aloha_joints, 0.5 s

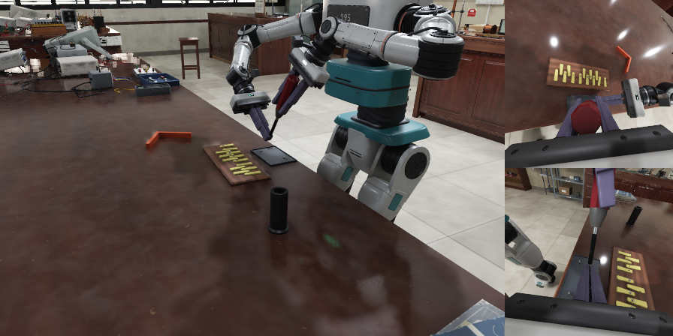R joints 71 48 -98 103 -59 37 -68, 402 -26 69, -7 78 -63, 100 9 0, 2. L joints 80 48 -81 135 -114 69 -82, 403 53 190, 36 -43 -83, 7 -87 48, 33. Torso joints 346. Base. Camera 973 1037 489, -40 -82 -40, -90 44 0
[1.394, 0.842, -1.408, 2.352, -1.991, 1.200, -1.427, 0.26, 1.232, 0.841, -1.718, 1.802, -1.031, 0.642, -1.182, 0.01, 0.346, 0.000, 0.000, 0.000]

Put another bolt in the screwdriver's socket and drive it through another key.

[1.380, 0.820, -1.422, 2.342, -2.018, 1.200, -1.416, 0.00, 1.229, 0.844, -1.714, 1.803, -1.025, 0.642, -1.188, 0.00, 0.346, 0.000, 0.000, 0.000]
